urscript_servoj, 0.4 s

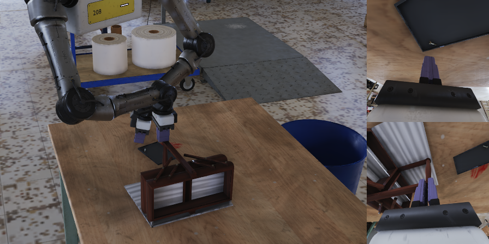R joints 35 15 -84 98 36 -88 20, 319 18 186, 0 1 -100, -88 47 0, 6. L joints 17 34 -99 102 22 -57 -45, 102 106 54, -14 -15 -98, 73 -68 0, 0. Torso joints 600. Base. Camera 1549 -1258 1174, -59 66 -46, 74 67 2
servoj([0.6081, 0.2621, -1.4732, 1.7185, 0.6324, -1.5304, 0.3475]) # right
rq_move(239) # right
servoj([0.3014, 0.5924, -1.7354, 1.7726, 0.3871, -0.9971, -0.7848]) # left
rq_move(255) # left
set_torso([0.600])
set_base([0.000, 0.000, 0.0000])

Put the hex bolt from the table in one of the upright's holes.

servoj([0.3929, 0.2008, -1.2207, 1.7073, 0.4355, -1.6529, 1.1011]) # right
rq_move(254) # right
rq_move(244) # left
set_base([0.000, 0.000, -0.0004])
